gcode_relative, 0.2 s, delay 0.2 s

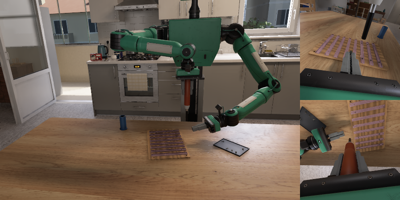R 521 -36 277, -2 0 -100, 21 -98 0, 29. L 536 6 80, 28 -94 -21, -96 -29 0, 2. Base. Camera 1617 -31 606, -93 -17 -32, -17 99 -4

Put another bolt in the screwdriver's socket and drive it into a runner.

T1 G91 G1 X2.1 Y3.6 Z-3.1 A0.0 B0.0 C0.0 S0.0
T2 G91 G1 X0.0 Y0.0 Z0.0 A0.0 B0.0 C0.0 S0.0
